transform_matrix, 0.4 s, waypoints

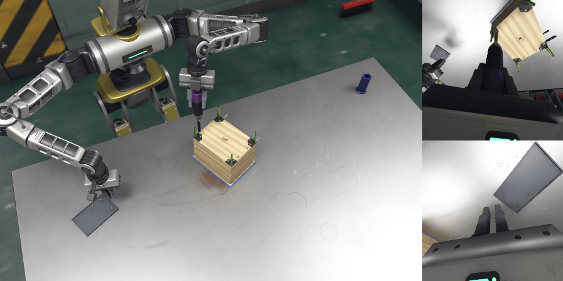R 423 -299 855, 11 7 -99, -40 -91 -11, 12. L 393 83 1095, 24 -18 -95, 62 78 1, 34. Base. Camera 1176 -326 2148, -49 29 -82, 52 85 -1
right matrix: 0.910 -0.399 0.115 0.423 -0.408 -0.910 0.073 -0.299 0.075 -0.113 -0.991 0.855; gripper: 0.012
left matrix: -0.745 0.620 0.245 0.393 0.593 0.784 -0.184 0.083 -0.306 0.008 -0.952 1.095; gripper: 0.034
base: 0.000 0.000 0.000

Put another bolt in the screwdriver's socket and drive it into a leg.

right matrix: 0.857 -0.515 -0.006 0.417 -0.515 -0.857 0.001 -0.317 -0.005 0.002 -1.000 0.810
left matrix: -0.746 0.621 0.242 0.393 0.593 0.784 -0.184 0.083 -0.304 0.007 -0.953 1.095; gripper: 0.024
